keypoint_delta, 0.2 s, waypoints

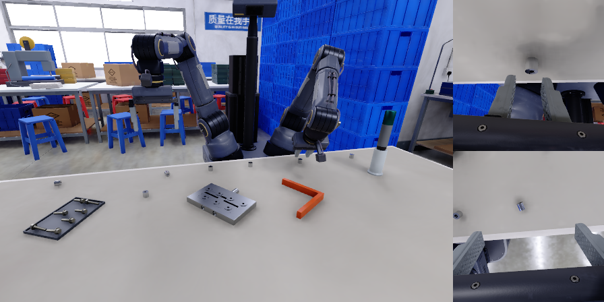R -217 190 705, 0 100 0, -97 0 -23, 110. L 290 328 823, 2 75 66, -100 0 3, 30. Base. Camera 369, 0 36 93, 100 0 0

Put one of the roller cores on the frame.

R500500500499500500499500500 L498512499
